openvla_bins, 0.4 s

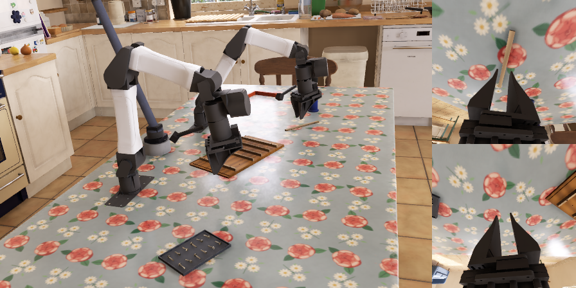R -4 70 1236, 24 90 37, 0 -38 93, 24. L 330 -113 1733, 20 88 42, -43 -31 85, 24. Camera 1389, -7 -92 -38

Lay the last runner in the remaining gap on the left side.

128 128 128 128 128 128 81 162 144 155 129 123 129 83
